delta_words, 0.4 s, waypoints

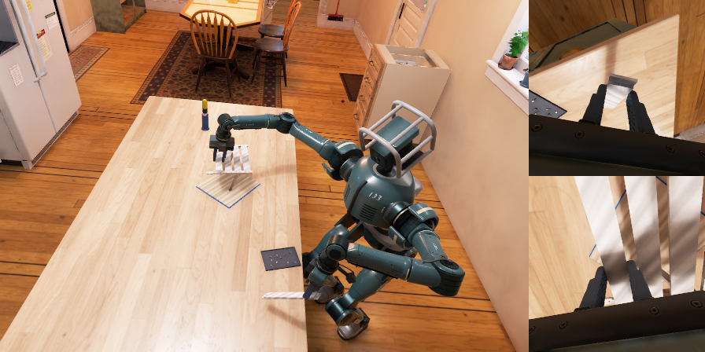R -126 1024 1321, -14 99 1, 98 14 13, 30. L 237 1011 629, -25 96 -14, -54 -26 -80, 30. Base. Camera 1180, 6 64 76, 100 -9 0

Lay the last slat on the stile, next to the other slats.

R down 10 close 10 L right 0 close 10 B500500500
